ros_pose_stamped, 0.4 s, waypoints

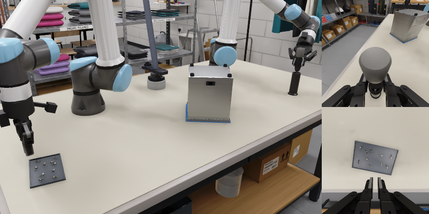R 427 -751 101, -1 1 -100, 100 -1 -1, 10. L 505 497 168, 29 -77 -57, -94 -34 -1, 29. Camera 1220 -866 521, -74 54 -39, 59 81 0
right_pose: {position: {x: 0.4266, y: -0.7513, z: 0.1009}, orientation: {x: -0.711, y: -0.703, z: -0.001, w: 0.006}}
right_gripper: {position: 0.0104}
left_pose: {position: {x: 0.5048, y: 0.4971, z: 0.1677}, orientation: {x: 0.726, y: -0.509, z: 0.381, w: 0.262}}
left_gripper: {position: 0.0286}

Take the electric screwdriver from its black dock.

right_pose: {position: {x: 0.4244, y: -0.7680, z: 0.1272}, orientation: {x: -0.711, y: -0.703, z: 0.000, w: 0.008}}
left_pose: {position: {x: 0.5046, y: 0.4982, z: 0.2258}, orientation: {x: 0.727, y: -0.509, z: 0.379, w: 0.264}}
left_gripper: {position: 0.0188}
